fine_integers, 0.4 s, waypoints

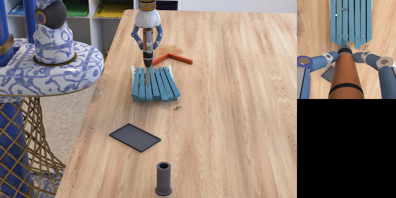R 407 -28 222, 3 8 -100, 92 -39 -1, 29, tips 0 -25 145, 18 11 144, -18 13 145. Base. Camera 531 -1639 903, -7 87 -48, 100 8 0
40687,-2830,22179,-25764,-17042,-990,2877,0,-2483,14510,1786,1057,14399,-1753,1257,14452,0,0,0

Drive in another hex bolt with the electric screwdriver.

40611,-2787,22310,-25762,-17042,-988,1395,-100,-409,13521,-106,44,13299,552,-408,12900,1,12,0
